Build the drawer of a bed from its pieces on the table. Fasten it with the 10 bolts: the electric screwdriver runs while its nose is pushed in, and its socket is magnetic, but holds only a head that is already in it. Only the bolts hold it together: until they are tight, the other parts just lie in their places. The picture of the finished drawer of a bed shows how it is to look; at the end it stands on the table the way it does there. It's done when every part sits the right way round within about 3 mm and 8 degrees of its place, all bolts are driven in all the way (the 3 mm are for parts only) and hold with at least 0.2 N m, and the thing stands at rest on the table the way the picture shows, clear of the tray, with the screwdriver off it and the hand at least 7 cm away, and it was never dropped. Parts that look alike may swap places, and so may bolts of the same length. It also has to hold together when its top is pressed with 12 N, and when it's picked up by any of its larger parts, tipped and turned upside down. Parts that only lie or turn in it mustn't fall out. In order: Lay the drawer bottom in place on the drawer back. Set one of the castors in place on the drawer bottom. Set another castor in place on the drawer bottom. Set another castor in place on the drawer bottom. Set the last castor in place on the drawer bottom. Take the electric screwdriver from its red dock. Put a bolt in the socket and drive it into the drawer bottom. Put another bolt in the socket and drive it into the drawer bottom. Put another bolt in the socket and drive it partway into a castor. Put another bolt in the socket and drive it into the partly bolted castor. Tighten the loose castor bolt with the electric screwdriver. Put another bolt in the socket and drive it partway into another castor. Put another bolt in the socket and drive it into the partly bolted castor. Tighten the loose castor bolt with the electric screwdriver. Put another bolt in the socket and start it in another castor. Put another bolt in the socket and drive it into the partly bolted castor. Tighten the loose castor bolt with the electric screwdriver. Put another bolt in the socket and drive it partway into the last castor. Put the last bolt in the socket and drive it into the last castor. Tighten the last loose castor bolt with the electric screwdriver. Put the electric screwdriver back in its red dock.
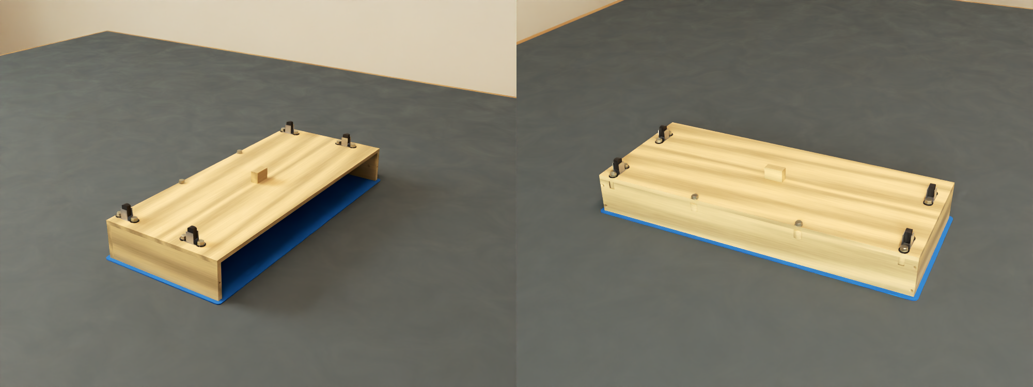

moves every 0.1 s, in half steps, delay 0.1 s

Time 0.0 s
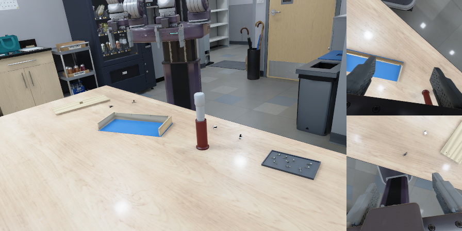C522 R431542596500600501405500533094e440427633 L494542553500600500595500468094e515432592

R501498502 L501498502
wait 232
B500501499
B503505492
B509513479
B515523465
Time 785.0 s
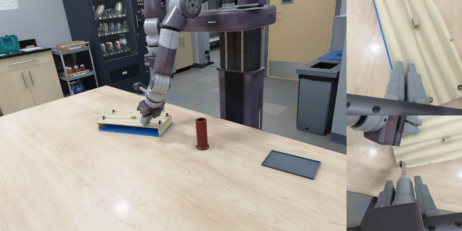C522 R479575516499600498408500538035e488451537 L459608500461581544574500567008e511501491

hold
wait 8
R506498501
R509500500
R510504498
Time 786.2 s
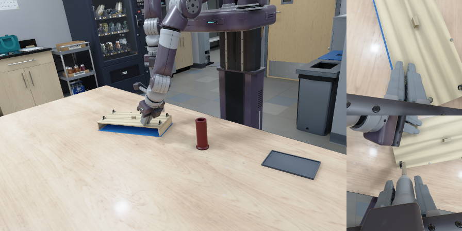C522 R479575516498600498408499539035e488452537 L459608500461581544574500567008e511501491

R511506496
R508508497
R506510501
R504508502
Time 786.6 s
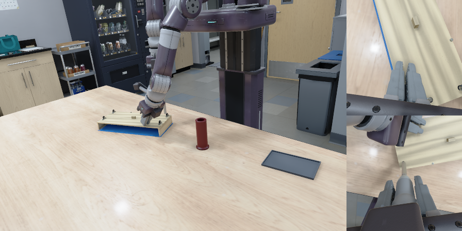C522 R481577515498600498408499539035e489453536 L459608500461581544574500567008e511501491

R502506501
hold
R502500501
hold
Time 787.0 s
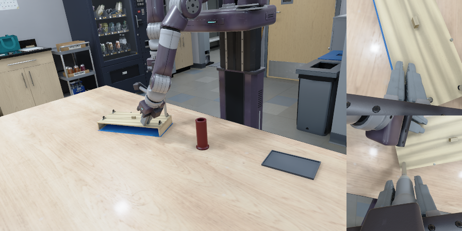C522 R481579515499600498408499539035e489455535 L459608500461581544574500567008e511501491

hold
R501496503
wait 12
R504496502
hold
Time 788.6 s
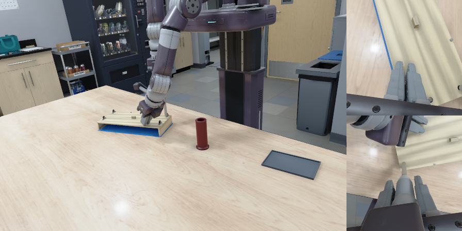C522 R481579515498600498408499539035e489455535 L459608500461581544574500567008e511501491

hold
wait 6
R501500503
R502500501502478501500
R502500501501446503500
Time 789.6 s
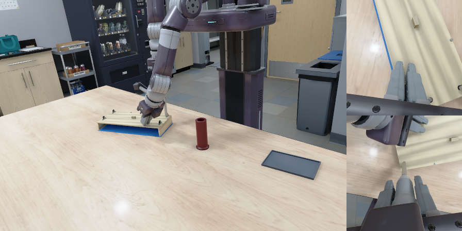C522 R482580515498600498408499538035e490455535 L459608500461581544574500567008e511501491

R504500502501428503500
R504500502501426503500
R504502502501424503500
R504500502501424503500
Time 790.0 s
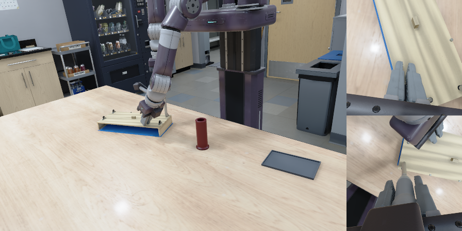C522 R482580515498600498400498491035e490455534 L459608500461581544574500567008e511501491

R504500502501426503500
R502500501502428501500
R502500501500448500500
R501498503500478500500
